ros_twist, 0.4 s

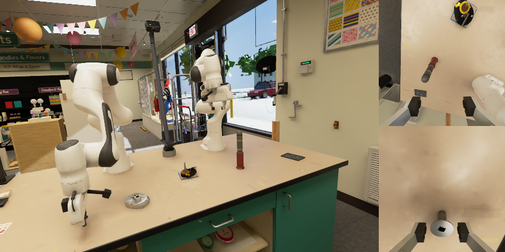R 568 -513 796, 0 1 -100, 100 -1 0, 46. L 406 186 1119, 7 7 -100, -95 -29 -8, 62. Camera 1318 -375 1227, -91 38 -18, 40 91 -7

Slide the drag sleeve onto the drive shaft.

right_twist: {linear: {x: 0.002, y: 0.001, z: -0.004}, angular: {x: 0.00, y: 0.00, z: 0.00}}
right_gripper: {position: 0.006}
left_twist: {linear: {x: 0.000, y: 0.000, z: 0.000}, angular: {x: 0.00, y: 0.00, z: 0.00}}
left_gripper: {position: 0.062}
